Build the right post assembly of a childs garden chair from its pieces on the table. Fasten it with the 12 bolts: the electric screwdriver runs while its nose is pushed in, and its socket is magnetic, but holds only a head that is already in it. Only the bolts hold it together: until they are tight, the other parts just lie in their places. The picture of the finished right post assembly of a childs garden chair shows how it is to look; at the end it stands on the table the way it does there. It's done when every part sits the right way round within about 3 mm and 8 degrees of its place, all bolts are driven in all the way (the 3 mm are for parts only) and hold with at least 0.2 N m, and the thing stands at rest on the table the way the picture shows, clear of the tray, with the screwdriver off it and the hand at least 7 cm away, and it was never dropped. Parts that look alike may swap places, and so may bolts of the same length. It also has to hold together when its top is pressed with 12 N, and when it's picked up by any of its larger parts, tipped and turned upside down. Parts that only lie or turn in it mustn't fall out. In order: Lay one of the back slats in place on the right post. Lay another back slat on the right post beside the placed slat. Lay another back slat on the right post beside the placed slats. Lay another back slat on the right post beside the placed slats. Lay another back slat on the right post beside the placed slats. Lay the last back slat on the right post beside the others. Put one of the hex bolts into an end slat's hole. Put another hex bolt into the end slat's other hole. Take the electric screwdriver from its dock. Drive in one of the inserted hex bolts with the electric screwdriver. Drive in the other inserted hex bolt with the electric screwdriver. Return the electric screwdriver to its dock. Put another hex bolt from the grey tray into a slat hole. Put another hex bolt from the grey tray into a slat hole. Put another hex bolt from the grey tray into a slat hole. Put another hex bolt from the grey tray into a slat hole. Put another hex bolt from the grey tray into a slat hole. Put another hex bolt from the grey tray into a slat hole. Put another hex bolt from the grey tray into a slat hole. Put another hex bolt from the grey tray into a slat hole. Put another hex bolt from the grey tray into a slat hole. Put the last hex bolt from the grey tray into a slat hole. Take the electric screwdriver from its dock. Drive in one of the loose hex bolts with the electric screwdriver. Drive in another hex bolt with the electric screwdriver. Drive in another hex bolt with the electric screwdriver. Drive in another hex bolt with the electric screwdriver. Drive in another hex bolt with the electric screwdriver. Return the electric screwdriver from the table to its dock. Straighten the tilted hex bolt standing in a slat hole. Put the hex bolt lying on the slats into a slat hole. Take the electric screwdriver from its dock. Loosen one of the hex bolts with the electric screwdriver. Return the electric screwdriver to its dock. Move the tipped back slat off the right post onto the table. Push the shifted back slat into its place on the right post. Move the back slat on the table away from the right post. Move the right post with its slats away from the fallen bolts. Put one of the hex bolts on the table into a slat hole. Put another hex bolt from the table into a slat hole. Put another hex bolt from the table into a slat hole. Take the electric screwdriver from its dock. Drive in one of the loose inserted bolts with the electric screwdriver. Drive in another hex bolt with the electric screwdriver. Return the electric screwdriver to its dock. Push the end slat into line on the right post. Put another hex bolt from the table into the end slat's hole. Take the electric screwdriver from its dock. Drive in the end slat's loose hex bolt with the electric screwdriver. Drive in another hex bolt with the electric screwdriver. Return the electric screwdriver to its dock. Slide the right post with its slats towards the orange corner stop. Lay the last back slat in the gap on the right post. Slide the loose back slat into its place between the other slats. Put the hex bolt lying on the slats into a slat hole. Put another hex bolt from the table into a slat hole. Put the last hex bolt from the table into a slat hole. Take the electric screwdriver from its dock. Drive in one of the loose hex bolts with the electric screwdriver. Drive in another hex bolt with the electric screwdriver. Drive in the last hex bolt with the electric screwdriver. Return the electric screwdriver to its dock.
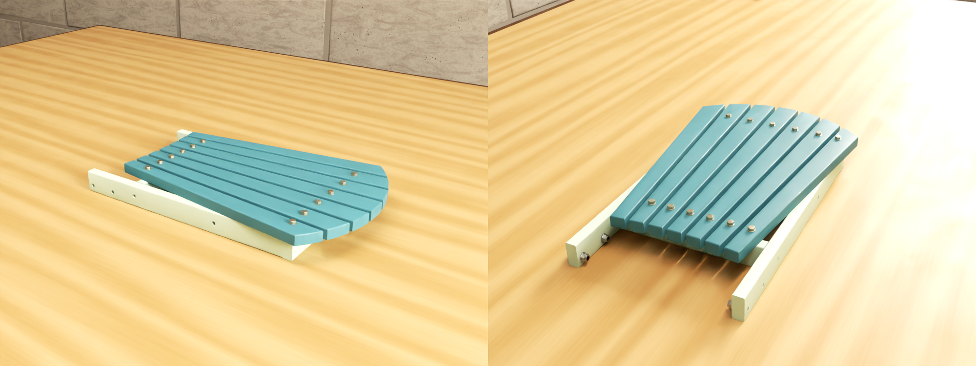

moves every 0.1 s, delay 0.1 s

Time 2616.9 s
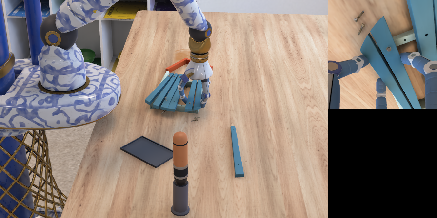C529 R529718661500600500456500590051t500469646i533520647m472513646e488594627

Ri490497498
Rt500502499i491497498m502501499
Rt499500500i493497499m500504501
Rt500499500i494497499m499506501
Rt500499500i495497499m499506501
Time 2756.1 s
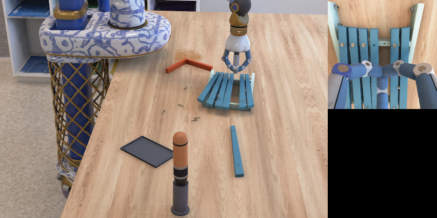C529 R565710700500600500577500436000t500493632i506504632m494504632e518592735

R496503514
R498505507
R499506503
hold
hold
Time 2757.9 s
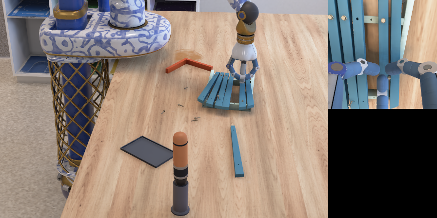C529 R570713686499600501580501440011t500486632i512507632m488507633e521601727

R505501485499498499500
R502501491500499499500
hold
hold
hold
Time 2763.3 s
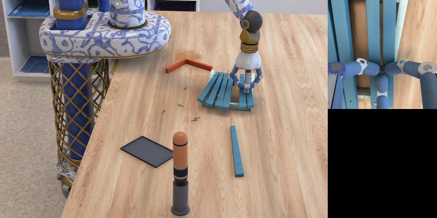C529 R573718679500600501581500442012t500486632i512507633m488507632e523608723

hold
hold
hold
hold
hold
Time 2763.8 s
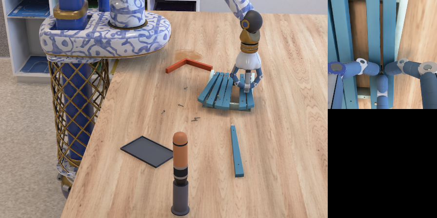C529 R573718679500600501581500442012t500486632i512507633m488507632e523608723

hold
hold
hold
hold
Rm499501501
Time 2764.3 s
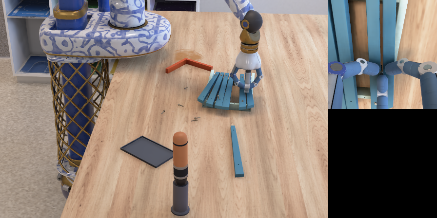C529 R573718679500600501581500442012t500486632i512507633m488507632e523608723

Rm499501502
hold
hold
R500499501m500500499
R499499502500500501500
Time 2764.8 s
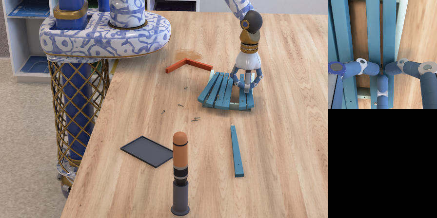C529 R573718679500600501581500442013t500486632i512507633m487508634e523608723

R499499501500509501500m501499499
R500499500500523500500
R500499500500533500500
R500500501500534500500
R500500500500511500500
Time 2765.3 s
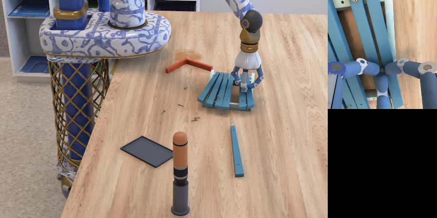C529 R573718680499600501562501422012t500486632i512507633m488507633e524608725

R500500500500480500500
R500499500500459500500
R500500500500453500500
R500500500500453500500
R500500500500455500500
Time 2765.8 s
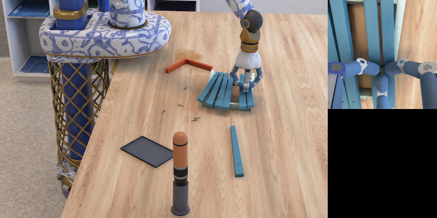C529 R573718680499600500588501453012t500486632i512507633m488507633e522607722

R500499500500482500500
R500500500500519500500
R500500500500534500500
R500500500500529500500
R500499500500516500500
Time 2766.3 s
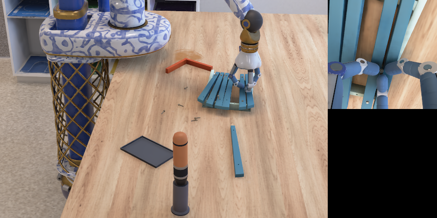C529 R573718680499600500589501455012t500486632i512507633m488507633e522608722

R500500500500507500500
hold
hold
Rt500501500i499500500m501499500
Rt500505500i496498500m505497500
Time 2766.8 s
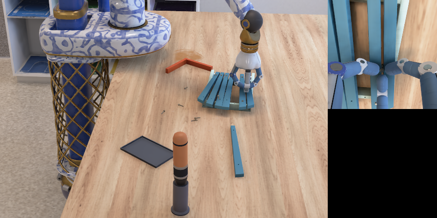C529 R573718680499600500581501442012t500486632i512507633m488507633e523608723

hold
Rt500504500i496498500m505497499
Rt500504500i496498500m505497499
Rt500504500i496498500m504498500
Rt500505500i496498500
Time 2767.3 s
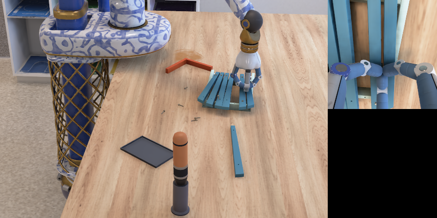C529 R573718680499600500581501442000t500492633i507504633m494504634e523608723

Rt500502498i496498497m504498497
Rt500504497i493496495m507496495
R500498500t500506495i491494492m510494492
R500495500
R500492500t500506496i491495493
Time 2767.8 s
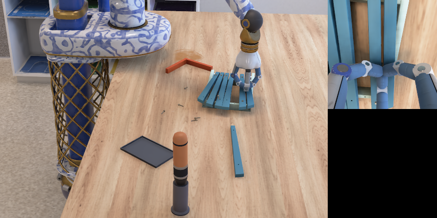C529 R573717680499600500581501442000t500493632i506503633m494503633e523607723

R500490500
R500488500
R500488501
R499488504
R498488509
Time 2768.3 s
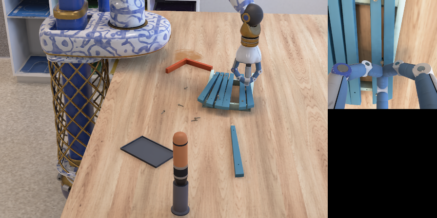C529 R572711680499600500581501442000t500493632i506503633m494503633e521603725

R494492518500502500500
R492496527500503500500
R490499532500503500500
R490500533501504500500
R490500531501504500500
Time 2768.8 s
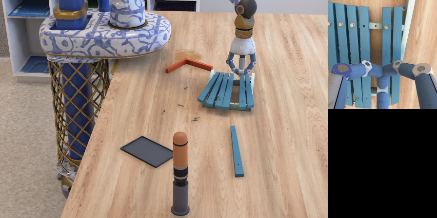C529 R568709692500600500579500439000t500493632i506503633m494503633e519596731

R491500528500503501500
R493500524500502501500
R494501520501502500500
R496504513501502500500
R498506507
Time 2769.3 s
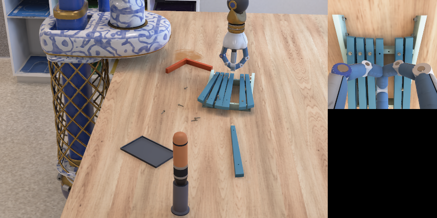C529 R564710704500600500576500435000t500493632i506503633m494503633e517589738

R499506504
hold
hold
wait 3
R500499499
R502499494500499500500t500504497i493496495m507496495
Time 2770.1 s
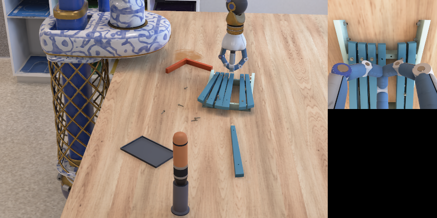C529 R563712706499600501576501434000t500493632i506503633m494503633e518590738

R504498486500498500500t500499499i499500497m500500497
R507499476500497500500t500494500i505503499m495503499
R510501468500497500500t500493501i506504500m494504500
R510502466500497500500t500495501
R509503467500497500500
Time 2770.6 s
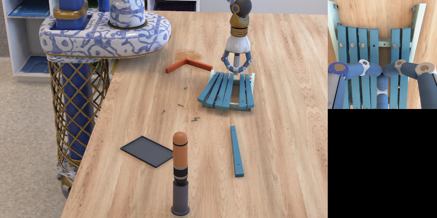C529 R567711695499600501578502438009t500487633i511506632m490506632e520596732

R508502471499497500500
R508502475499497500500
R507502480
R505501482500498499500
R503500488
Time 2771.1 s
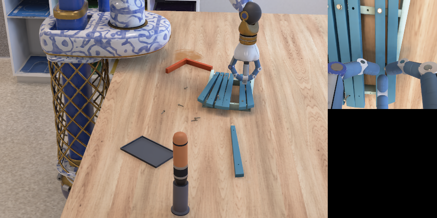C529 R572712682498600501581502441012t500486633i512507633m488507633e522604725

hold
hold
hold
hold
hold
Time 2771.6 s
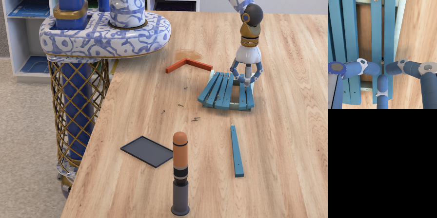C529 R573712680499600501582501442012t500486633i512507633m488507633e522605724

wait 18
R500502501
R501507502
R501510502
R501510501
R500507501
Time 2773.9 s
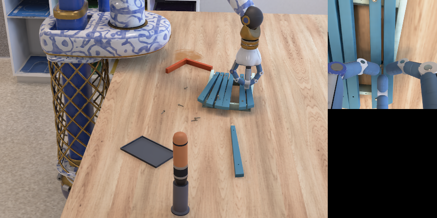C529 R573716680499600501582501442012t500486633i512507633m488507633e523606724

hold
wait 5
R500500500
R500501500
R500502500
hold
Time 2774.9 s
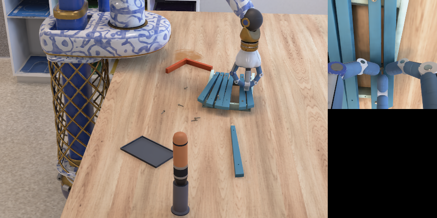C529 R573717681499600501582501442012t500486633i512507633m488507633e523607724

R500501500
hold
R500501500
hold
hold
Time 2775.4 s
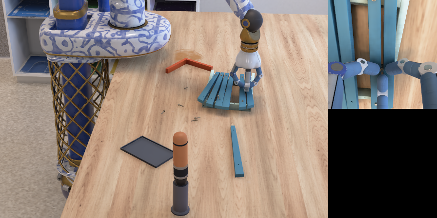C529 R573718681499600501582501442012t500486633i512507633m488507633e523607724

R500501500
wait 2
R500500500
R500501500
hold
R500501500
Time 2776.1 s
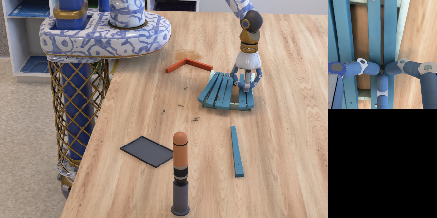C529 R573718681499600501582501442012t500486633i512507633m488507633e523608724

hold
R500501500
hold
R500500500m499500500
hold
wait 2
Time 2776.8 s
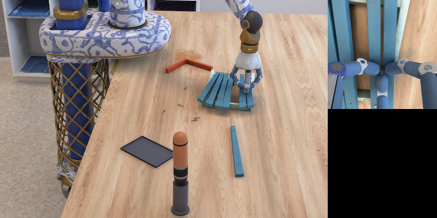C529 R573719681499600501582501442012t500486633i512507633m488507633e523608723

hold
Ri500499500
hold
hold
hold
hold
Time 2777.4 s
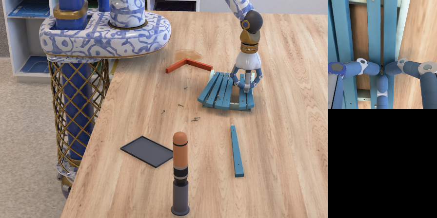C529 R573719681499600501582501442012t500486633i512507633m488507633e523608723

Ri500501500
hold
hold
hold
hold
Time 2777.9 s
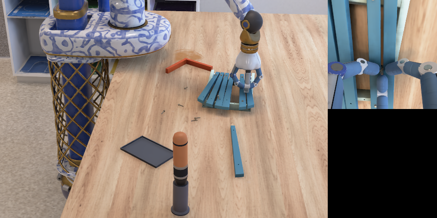C529 R573719681499600501582501442012t500486633i512507633m488507633e523608723

hold
hold
hold
hold
hold
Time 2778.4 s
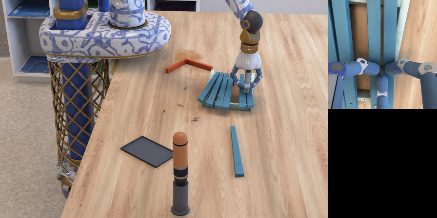C529 R573719681499600501582501442012t500486633i512507633m488507633e523608723

hold
hold
hold
R500499500
R500499500499501500500
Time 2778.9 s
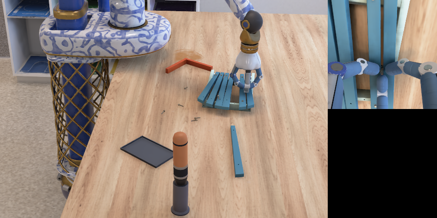C529 R573719681499600501582501442012t500486633i512507633m487507633e523608724

R500499499499510500500
R500499499500523500500
R500500500500532500500
R500500500500534500500
R500500500500514500500
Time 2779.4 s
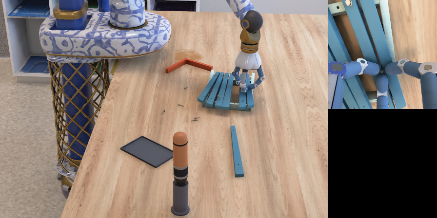C529 R573718680499600500557501418012t500486633i512507633m487507633e525608725

R500500500500483500500
R499500500500461500500
R499499500500453500500
R500499500500452500500
R501500500500454499500
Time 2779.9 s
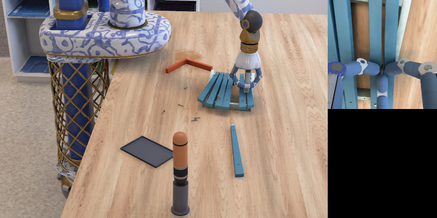C529 R573718680499600500587501451012t500486633i512507633m487507633e523607724

R500500500500478499500
R500500500500516500500
R500499501500534500500
R500500500500530500500
R500499499500518500500
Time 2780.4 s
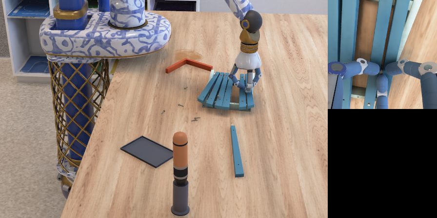C529 R573718680500600500585500447012t500486633i512507633m487507633e523607723

R500500500
hold
hold
Rt500501500i500499500m501500500
Rt500505500i496497500m505498500
hold
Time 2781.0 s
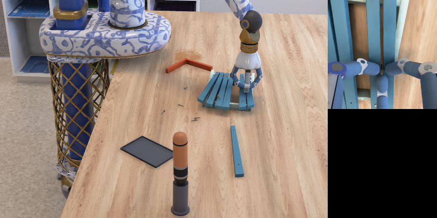C529 R573718680500600500581500442010t500488633i512507633m489507633e523607724

Rt500505500i496498500m505497500
Rt500505500i495498500m505497500
Rt500505500i496498500m505497500
Rt500501499i499499499m501499499
Rt500502497i497498497m504497496
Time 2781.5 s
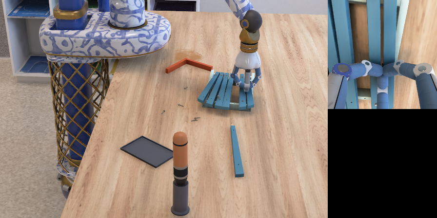C529 R573718680500600500581500442000t500493634i507504634m493504634e523607724

Rt500504496i496497496m505497495
Ri495497496
Rm506497495
R500499500t500505496i494497495m507496494
R500496500t500506496i493496495
